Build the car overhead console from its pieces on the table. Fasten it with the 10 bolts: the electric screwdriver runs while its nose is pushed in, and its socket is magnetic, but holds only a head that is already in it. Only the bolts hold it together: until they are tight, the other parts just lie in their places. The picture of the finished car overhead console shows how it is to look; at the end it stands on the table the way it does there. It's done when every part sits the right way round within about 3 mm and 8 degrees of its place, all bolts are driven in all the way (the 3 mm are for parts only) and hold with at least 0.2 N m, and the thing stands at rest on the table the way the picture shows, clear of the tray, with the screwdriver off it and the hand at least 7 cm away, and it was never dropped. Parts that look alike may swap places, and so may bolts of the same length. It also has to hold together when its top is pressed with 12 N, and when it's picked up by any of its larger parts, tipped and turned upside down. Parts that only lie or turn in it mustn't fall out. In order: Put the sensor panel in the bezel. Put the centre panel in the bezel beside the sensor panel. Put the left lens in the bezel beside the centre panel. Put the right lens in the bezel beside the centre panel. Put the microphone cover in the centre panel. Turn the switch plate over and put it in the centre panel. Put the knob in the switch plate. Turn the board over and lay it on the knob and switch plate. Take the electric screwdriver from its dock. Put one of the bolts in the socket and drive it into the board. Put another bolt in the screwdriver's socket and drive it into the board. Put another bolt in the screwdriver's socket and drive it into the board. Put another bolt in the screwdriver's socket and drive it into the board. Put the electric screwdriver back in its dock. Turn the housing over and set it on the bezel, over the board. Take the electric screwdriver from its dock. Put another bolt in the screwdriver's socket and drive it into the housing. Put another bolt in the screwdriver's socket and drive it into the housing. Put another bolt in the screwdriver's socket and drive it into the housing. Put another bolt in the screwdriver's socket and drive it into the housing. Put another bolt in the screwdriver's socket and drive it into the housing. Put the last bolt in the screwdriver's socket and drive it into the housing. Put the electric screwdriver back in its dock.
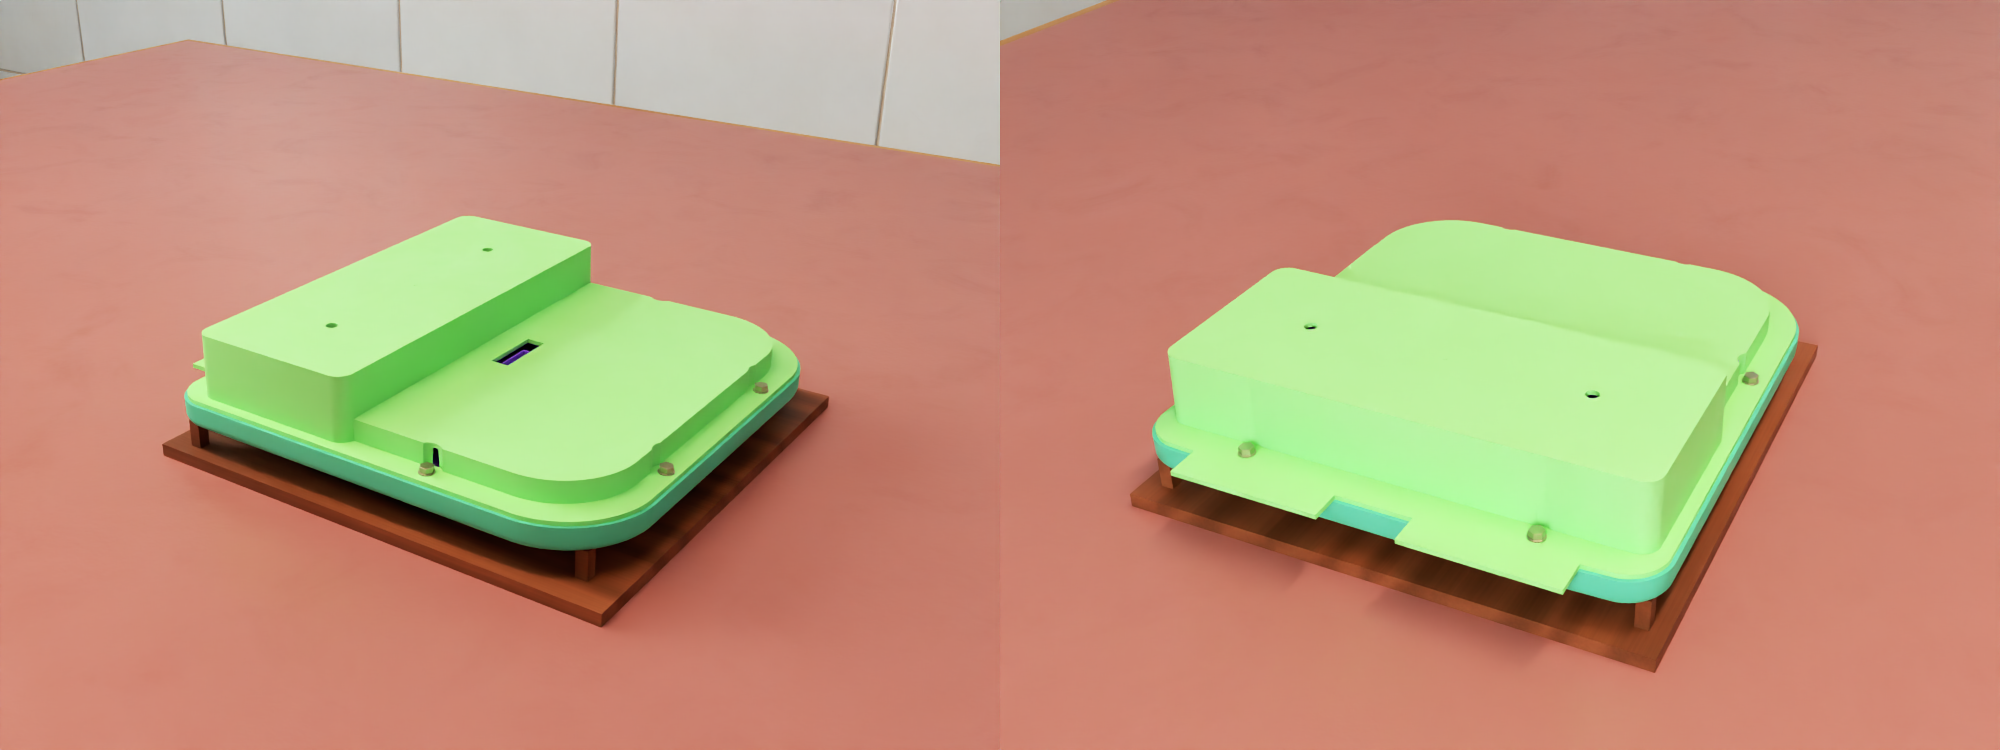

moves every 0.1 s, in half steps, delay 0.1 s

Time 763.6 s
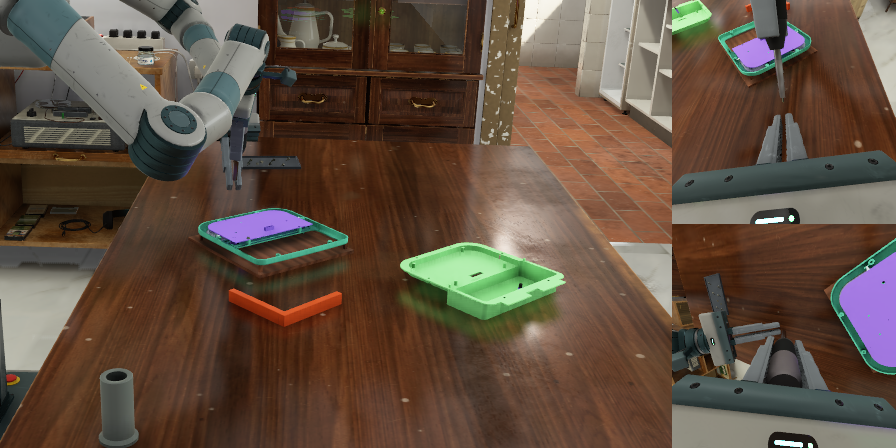C520 R455629723490587548491548413035e437597614 L451655743515569429403496476007e401578858

R570476410460500492500 L532500616521430561500
R580486401454500492500 L537504633523418568500
R585486397450500491500 L539502641525410568500
R584486398449500489500 L540502643526406563500e500460516
R576490406454500490500e543418507 L540500643527404559500
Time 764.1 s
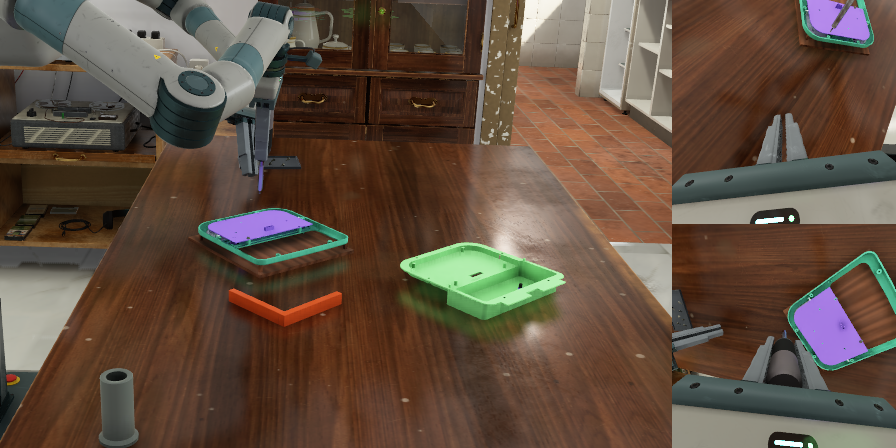C520 R470626705495598521493521402035e445583613 L458655768513585448438466429007e398570864

R561500421462500492500e534428503 L544496641529400552500
R541514447476500494500 L543494640530398548500
R522522473 L546494641530396541500
R507522490 L544496643532394535500
R501514498 L544496641533394528500
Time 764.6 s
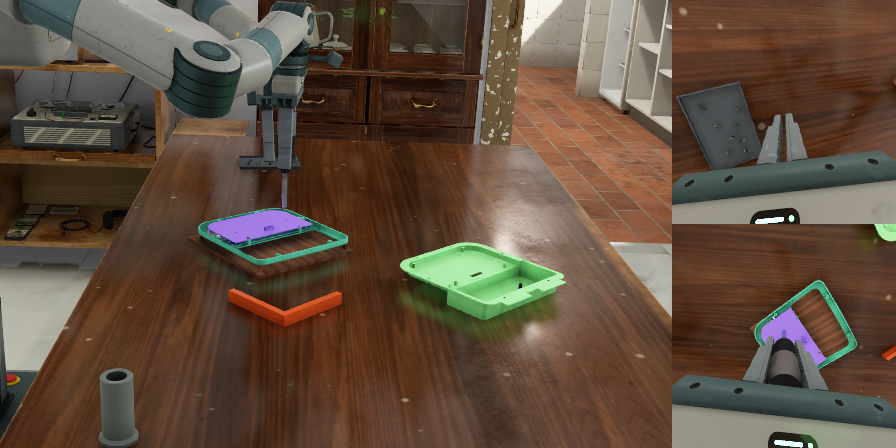C520 R480628693499600501494501400035e451572613 L467655798508596474513473405007e398563866

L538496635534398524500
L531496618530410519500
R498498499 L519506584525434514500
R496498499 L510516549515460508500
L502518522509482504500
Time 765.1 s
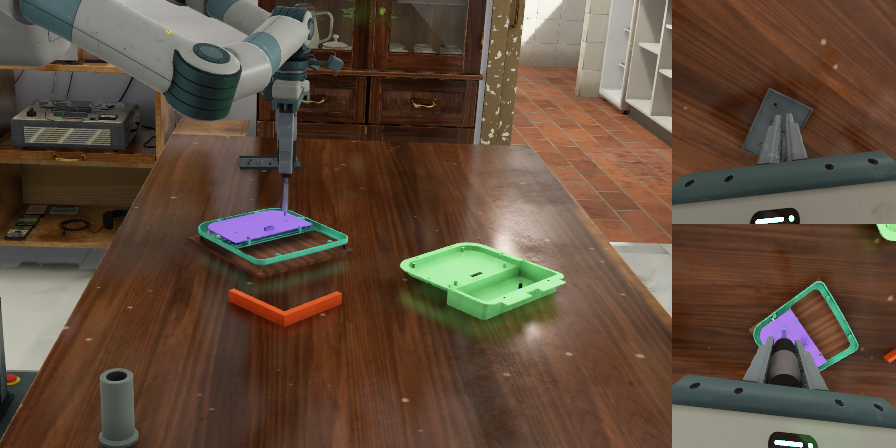C520 R481630693500600501494501400035e450573614 L474656822501600496571497430007e402561865

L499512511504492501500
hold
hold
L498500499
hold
